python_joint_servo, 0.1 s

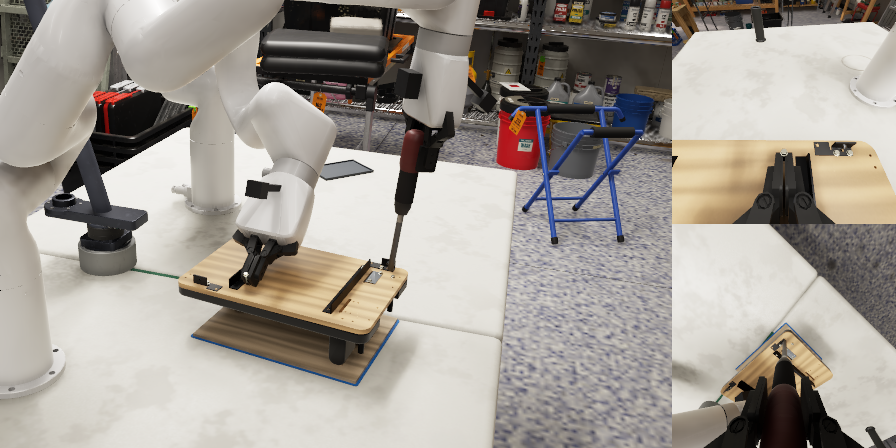R joints 10 34 37 65 -18 93 5, 550 -5 292, -9 -5 -99, 62 -78 -1, 34. L joints 101 20 -53 132 104 49 -130, 336 -135 120, -10 -78 -62, -99 13 -1, 2. Camera 670 -1010 610, -22 89 -40, 96 26 5
right.servo_j([0.181, 0.589, 0.649, 1.132, -0.321, 1.625, 0.092])
right.gripper.move(0.034)
left.servo_j([1.757, 0.350, -0.928, 2.299, 1.809, 0.849, -2.262])
left.gripper.move(0.002)

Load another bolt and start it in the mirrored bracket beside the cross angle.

right.servo_j([0.173, 0.579, 0.652, 1.150, -0.319, 1.605, 0.092])
right.gripper.move(0.000)
left.servo_j([1.754, 0.367, -0.920, 2.298, 1.811, 0.852, -2.258])
left.gripper.move(0.000)
